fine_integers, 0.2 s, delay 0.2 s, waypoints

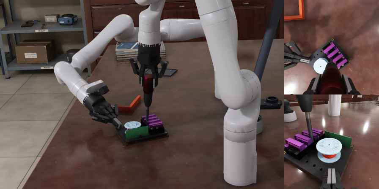R 481 -2 796, -71 52 -46, 59 81 2, 0. L 346 25 967, 8 -10 -99, -97 23 -10, 37. Camera 175 1571 1524, 12 -92 -36, -99 -10 -7
48106,-244,79558,-6298,-19800,-4014,0,34645,2452,96724,-19356,24586,-1984,3708

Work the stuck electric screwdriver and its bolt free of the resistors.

49000,-1374,76643,-6812,-20389,-3782,0,33117,2750,96429,-19291,24651,-1664,2775
